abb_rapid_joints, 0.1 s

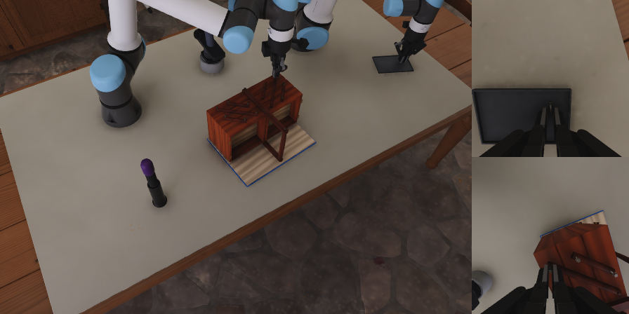R joints 48 11 99 111 90 -26, 329 83 204, 0 0 -100, 96 -28 0, 5. L joints -60 10 133 143 90 -85, 379 703 30, -1 0 -100, 42 91 0, 9. Camera 1093 -509 1119, -48 27 -83, 49 87 0
T_ROB_R: MoveAbsJ [48.2,11.4,98.9,110.9,89.7,-25.8], vmax, fine, tool0;
T_ROB_R: g_MoveTo 4.5;
T_ROB_L: MoveAbsJ [-59.7,9.6,133.2,142.9,89.8,-84.6], vmax, fine, tool0;
T_ROB_L: g_MoveTo 8.9;

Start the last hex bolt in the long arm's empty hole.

T_ROB_R: MoveAbsJ [48.2,11.5,99.2,111.3,89.7,-48.8], vmax, fine, tool0;
T_ROB_R: g_MoveTo 0.0;
T_ROB_L: MoveAbsJ [-59.8,10.0,133.2,143.3,89.8,-84.5], vmax, fine, tool0;
T_ROB_L: g_MoveTo 9.9;
